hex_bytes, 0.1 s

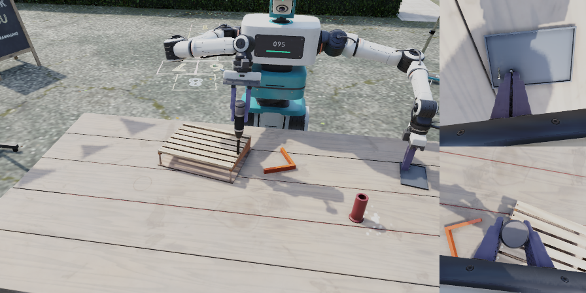R 72 637 1125, -6 94 -35, -99 0 15, 36. L 741 860 1133, 0 100 -1, -31 -1 -95, 2. Base. Camera 875, 0 56 83, 100 0 0

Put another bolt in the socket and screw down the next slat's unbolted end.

800800800800800800D76800800800800800800FFB800800800
